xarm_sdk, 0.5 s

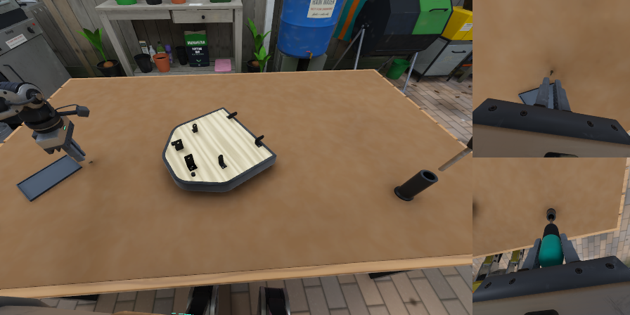R 415 -470 301, 0 0 -100, 13 -99 0, 36. L 459 526 44, 0 0 -100, -89 -45 0, 10. Base. Head 4 50. Camera 117 5 484, 64 4 -77, 7 -100 0
right.set_servo_cartesian([414.9, -470.1, 301.3, -179.8, 0.2, 7.6])
right.set_gripper_position(274)
left.set_servo_cartesian([458.8, 525.8, 43.6, 180.0, 0.3, -63.0])
left.set_gripper_position(77)
base.move(0.0, 0.0, 0.0)
head.move(3.9, 50.0)

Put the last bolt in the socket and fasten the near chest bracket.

right.set_servo_cartesian([414.7, -469.7, 302.9, -179.8, 0.2, 7.6])
right.set_gripper_position(197)
left.set_servo_cartesian([458.9, 525.9, 35.5, 179.9, 0.2, -63.0])
base.move(-0.1, 0.0, 0.0)
head.move(3.8, 50.0)
